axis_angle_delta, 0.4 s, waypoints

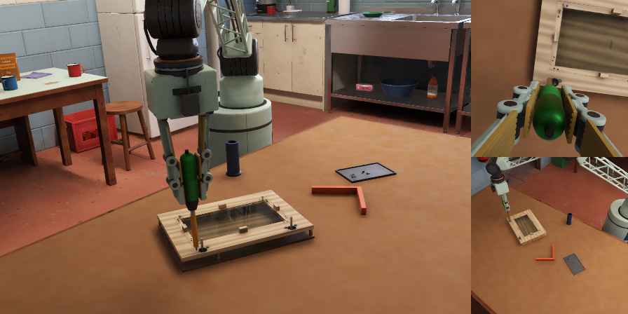R -373 -916 176, 0 2 -100, 100 7 1, 31. Base. Camera -535 -1809 574, 26 90 -35, 95 -30 -5

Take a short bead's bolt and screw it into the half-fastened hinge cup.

position: -0.1 0.1 -0.1; gripper: 2.0
